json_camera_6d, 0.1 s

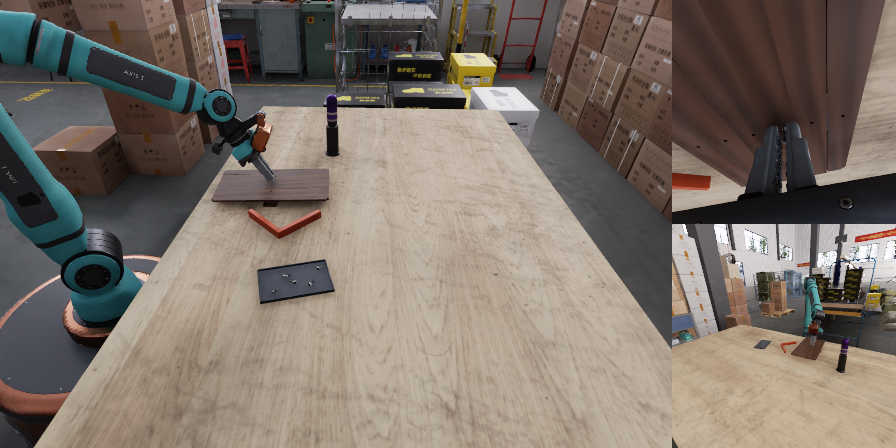R -187 -139 1118, 52 69 50, -1 -58 81, 6. Base. Camera 572, -1 -82 -58
{"arm": {"position": [-0.187, -0.139, 1.118], "rotation": [-0.856, 0.423, 0.297, -0.007, -0.583, 0.812], "gripper": 0.006}, "base": [0.000, 0.000, 0.000]}

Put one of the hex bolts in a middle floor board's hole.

{"arm": {"position": [-0.186, -0.137, 1.116], "rotation": [-0.856, 0.423, 0.297, -0.007, -0.584, 0.812], "gripper": 0.000}, "base": [0.000, 0.000, 0.000]}
